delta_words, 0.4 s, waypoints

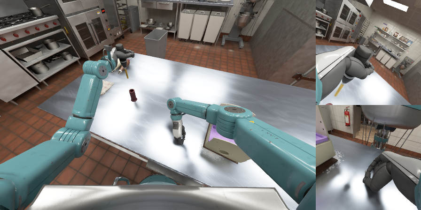R 152 612 221, 46 87 -20, -41 1 -91, 0, tips 19 40 104, 19 54 106, 6 45 65. L -137 273 558, 81 25 52, 53 4 -85, 0, tips 15 -43 122, 21 -47 124, 5 -42 122. Base. Head 1 52. Camera 607, 0 79 62, 100 0 0

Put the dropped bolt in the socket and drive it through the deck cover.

R up 1 near 1 open 1t499500500i500500500m500500500 L up 1 tipaway 0t509469482i496531479m501508495 B500500500 E501500
